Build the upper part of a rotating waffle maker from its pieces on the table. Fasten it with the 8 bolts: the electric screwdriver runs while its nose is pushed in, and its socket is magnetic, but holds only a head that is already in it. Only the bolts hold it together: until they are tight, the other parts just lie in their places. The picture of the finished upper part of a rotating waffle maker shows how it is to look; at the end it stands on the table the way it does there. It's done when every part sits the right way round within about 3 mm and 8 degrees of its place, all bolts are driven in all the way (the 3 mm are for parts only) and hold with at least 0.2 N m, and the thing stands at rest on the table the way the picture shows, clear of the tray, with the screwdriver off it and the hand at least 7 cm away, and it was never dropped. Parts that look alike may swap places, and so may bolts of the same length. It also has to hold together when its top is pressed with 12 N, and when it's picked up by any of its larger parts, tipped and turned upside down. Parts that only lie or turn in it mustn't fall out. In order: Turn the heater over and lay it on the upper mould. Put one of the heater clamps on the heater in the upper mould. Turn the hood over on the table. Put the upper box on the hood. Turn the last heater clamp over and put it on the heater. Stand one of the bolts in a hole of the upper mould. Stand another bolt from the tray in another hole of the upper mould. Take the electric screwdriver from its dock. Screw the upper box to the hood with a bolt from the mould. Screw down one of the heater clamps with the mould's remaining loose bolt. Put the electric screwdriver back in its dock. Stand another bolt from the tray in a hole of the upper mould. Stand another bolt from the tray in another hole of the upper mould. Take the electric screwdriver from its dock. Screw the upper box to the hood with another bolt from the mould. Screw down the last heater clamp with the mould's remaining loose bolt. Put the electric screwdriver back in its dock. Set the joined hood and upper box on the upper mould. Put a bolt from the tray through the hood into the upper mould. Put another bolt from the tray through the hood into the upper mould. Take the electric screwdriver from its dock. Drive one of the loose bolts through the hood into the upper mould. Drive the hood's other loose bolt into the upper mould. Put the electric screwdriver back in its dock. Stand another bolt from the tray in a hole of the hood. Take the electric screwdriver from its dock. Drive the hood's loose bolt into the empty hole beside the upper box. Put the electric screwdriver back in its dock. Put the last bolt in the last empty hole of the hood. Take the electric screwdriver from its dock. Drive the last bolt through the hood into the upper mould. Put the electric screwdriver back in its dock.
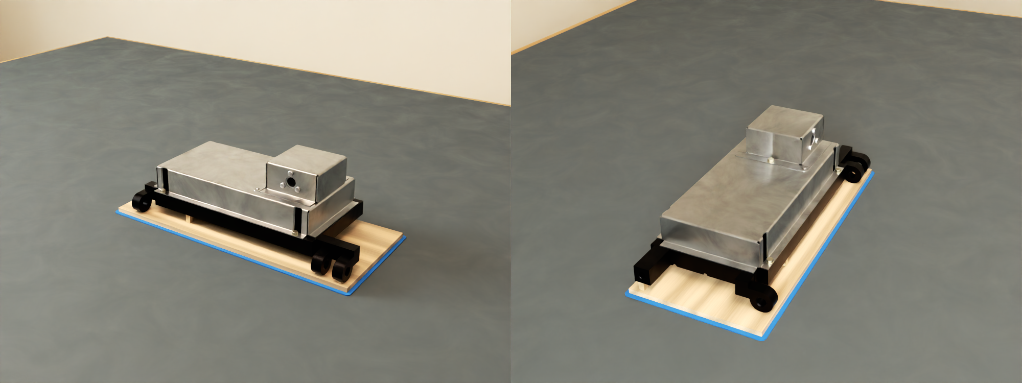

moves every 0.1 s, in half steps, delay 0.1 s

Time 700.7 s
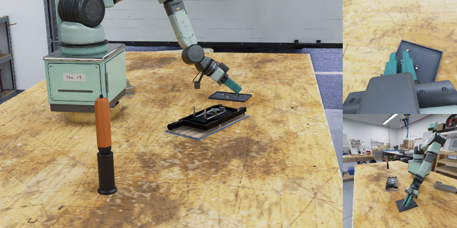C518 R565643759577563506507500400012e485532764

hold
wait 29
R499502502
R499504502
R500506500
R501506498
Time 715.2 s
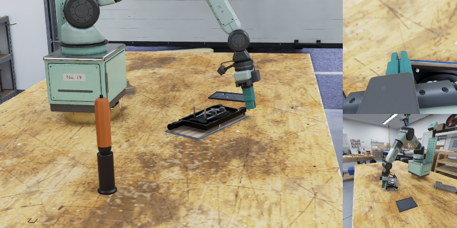C518 R564639682512599488456494410006e510516704

R442494413516516531500
R439490416517516530500
R433488421520516529500
R428488427521516528500
R421488432524516527500
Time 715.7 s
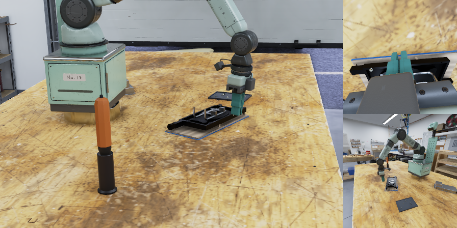C518 R547636661485599505445496417006e508515681

R422490441525514526500
R432498454522512523500
R446508468516510518500
R464516481511508512500
R483518489505504507500
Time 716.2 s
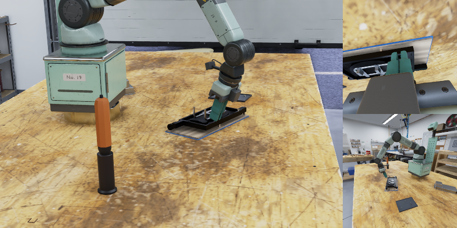C518 R531637650470592524437500422006e506519665

R494512498
hold
R498500499500500500500
hold
hold
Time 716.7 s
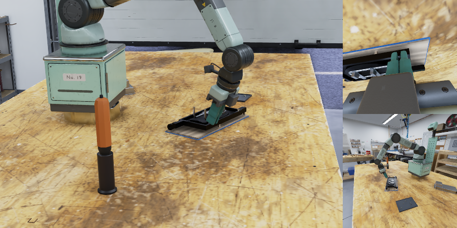C518 R530638649469592525437500423006e506521664

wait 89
R500502500
R501504498
R501506498
hold
R500502500
hold
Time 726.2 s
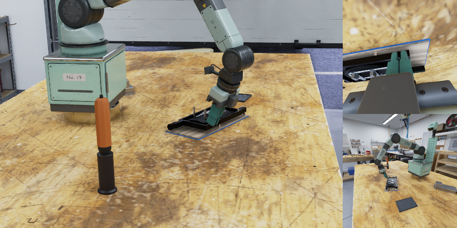C518 R530639649469592525437500423006e506522664

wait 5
R500502500
R500504500
R500504500
R500504500
R500504500
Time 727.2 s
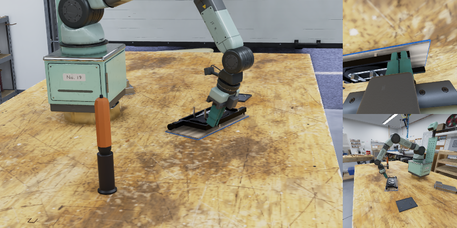C518 R530640649469592525437500423006e506522664

R500506500
R500506500
R500508500
hold
R498498499
